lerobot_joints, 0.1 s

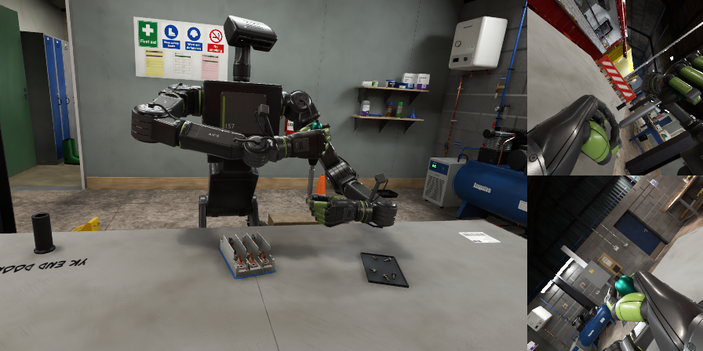R joints 80 16 -97 88 30 29 138, 395 193 343, -68 73 10, 73 67 14, 0, tips 35 63 103, 20 37 68, 5 36 68, -10 32 65, -21 31 63. L joints 30 26 -18 63 124 -95 1, 435 144 160, -70 -72 6, -72 70 0, 0, tips 18 -41 106, 19 -54 108, 7 -45 63, -10 -43 56, -22 -42 51. Torso joints 402. Base. Camera 1237 -176 441, -94 22 -25, 21 98 6
{"right_j1.pos": 80.5, "right_j2.pos": 15.8, "right_j3.pos": -96.5, "right_j4.pos": 87.7, "right_j5.pos": 29.7, "right_j6.pos": 29.5, "right_j7.pos": 137.7, "right_grip.pos": 0, "right_thumb_x.pos": 34.7, "right_thumb_y.pos": 63.3, "right_thumb_z.pos": 103.0, "right_index_x.pos": 19.5, "right_index_y.pos": 37.4, "right_index_z.pos": 68.3, "right_middle_x.pos": 5.4, "right_middle_y.pos": 36.4, "right_middle_z.pos": 68.3, "right_ring_x.pos": -9.5, "right_ring_y.pos": 32.3, "right_ring_z.pos": 64.7, "right_little_x.pos": -21.3, "right_little_y.pos": 30.5, "right_little_z.pos": 62.7, "left_j1.pos": 30.1, "left_j2.pos": 26.3, "left_j3.pos": -17.5, "left_j4.pos": 62.8, "left_j5.pos": 123.5, "left_j6.pos": -95.2, "left_j7.pos": 0.5, "left_grip.pos": 0, "left_thumb_x.pos": 17.6, "left_thumb_y.pos": -40.8, "left_thumb_z.pos": 106.4, "left_index_x.pos": 19.0, "left_index_y.pos": -53.6, "left_index_z.pos": 108.0, "left_middle_x.pos": 6.6, "left_middle_y.pos": -45.0, "left_middle_z.pos": 62.5, "left_ring_x.pos": -9.9, "left_ring_y.pos": -42.8, "left_ring_z.pos": 55.8, "left_little_x.pos": -21.5, "left_little_y.pos": -41.8, "left_little_z.pos": 50.7, "t1.pos": 402.4, "forward.pos": 0.0, "left.pos": 0.0, "turn_left.pos": 0.0}

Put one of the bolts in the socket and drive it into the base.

{"right_j1.pos": 80.3, "right_j2.pos": 15.8, "right_j3.pos": -96.4, "right_j4.pos": 87.8, "right_j5.pos": 29.7, "right_j6.pos": 29.4, "right_j7.pos": 137.6, "right_grip.pos": 0, "right_thumb_x.pos": 34.1, "right_thumb_y.pos": 64.3, "right_thumb_z.pos": 102.3, "right_index_x.pos": 20.5, "right_index_y.pos": 46.4, "right_index_z.pos": 57.3, "right_middle_x.pos": 5.2, "right_middle_y.pos": 45.3, "right_middle_z.pos": 56.3, "right_ring_x.pos": -9.5, "right_ring_y.pos": 42.3, "right_ring_z.pos": 48.7, "right_little_x.pos": -23.2, "right_little_y.pos": 40.4, "right_little_z.pos": 47.6, "left_j1.pos": 23.3, "left_j2.pos": 28.1, "left_j3.pos": -13.7, "left_j4.pos": 71.6, "left_j5.pos": 123.5, "left_j6.pos": -86.4, "left_j7.pos": 2.7, "left_grip.pos": 0, "left_thumb_x.pos": 20.8, "left_thumb_y.pos": -58.3, "left_thumb_z.pos": 94.6, "left_index_x.pos": 23.0, "left_index_y.pos": -35.6, "left_index_z.pos": 93.5, "left_middle_x.pos": 6.6, "left_middle_y.pos": -44.7, "left_middle_z.pos": 62.8, "left_ring_x.pos": -10.0, "left_ring_y.pos": -43.0, "left_ring_z.pos": 55.6, "left_little_x.pos": -21.3, "left_little_y.pos": -41.6, "left_little_z.pos": 51.0, "t1.pos": 402.4, "forward.pos": -0.1, "left.pos": 0.2, "turn_left.pos": 0.0}
